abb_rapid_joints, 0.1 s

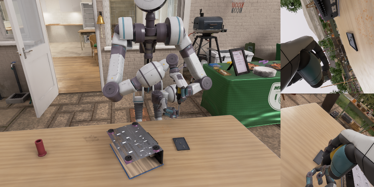R joints 51 15 -69 128 13 -111 67, 448 132 249, 0 -2 -100, 99 17 0, 25, tips 21 34 153, 35 77 154, 9 80 154. L joints 22 33 -74 118 -67 -94 14, 458 134 128, 57 81 -16, -82 54 -16, 0, tips 25 -50 133, 28 -66 134, 9 -54 83. Torso joints 560. Base. Camera 1485 -258 782, -90 11 -42, 13 99 -1
T_ROB_R: MoveAbsJ [51.3,14.6,-69.1,128.0,12.8,-110.9,66.7], vmax, fine, tool0;
T_ROB_R: g_MoveTo 24.6;
T_ROB_R: Set_thumb [21.1,33.6,152.7];
T_ROB_R: Set_index [34.6,77.4,154.2];
T_ROB_R: Set_middle [8.9,79.7,153.5];
T_ROB_L: MoveAbsJ [21.7,33.3,-74.0,118.3,-67.0,-94.2,13.8], vmax, fine, tool0;
T_ROB_L: g_MoveTo 0.0;
T_ROB_L: Set_thumb [25.3,-50.4,133.0];
T_ROB_L: Set_index [28.2,-66.5,134.4];
T_ROB_L: Set_middle [9.0,-54.3,83.5];
Set_torso [559.6];
Set_base [0.0,0.0,0.0];

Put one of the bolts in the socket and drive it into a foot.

T_ROB_R: MoveAbsJ [51.9,18.3,-69.2,129.8,16.2,-103.2,60.2], vmax, fine, tool0;
T_ROB_R: g_MoveTo 9.7;
T_ROB_R: Set_thumb [25.3,65.6,141.6];
T_ROB_R: Set_index [31.3,62.0,149.0];
T_ROB_R: Set_middle [7.6,64.6,147.4];
T_ROB_L: MoveAbsJ [21.7,33.3,-74.0,118.5,-67.0,-94.3,13.7], vmax, fine, tool0;
T_ROB_L: Set_thumb [25.1,-53.4,131.0];
T_ROB_L: Set_index [28.2,-62.5,132.4];
T_ROB_L: Set_middle [9.0,-55.3,81.5];
Set_base [0.0,0.1,0.0];
